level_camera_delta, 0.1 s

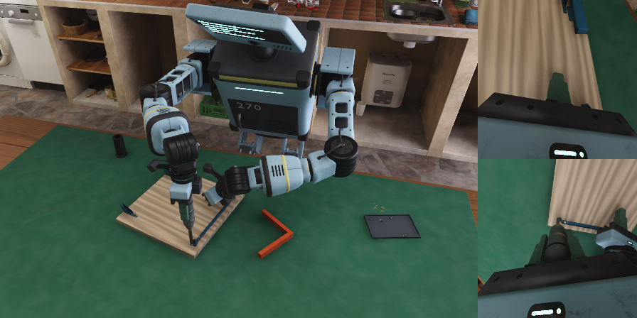R -153 731 733, -3 100 0, 10 0 100, 35. L -110 859 921, -47 74 48, 72 0 69, 0. Base. Camera 889, -1 60 80, 100 1 0

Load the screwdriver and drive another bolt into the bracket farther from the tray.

R501500499500500500490 L499504500500500500501
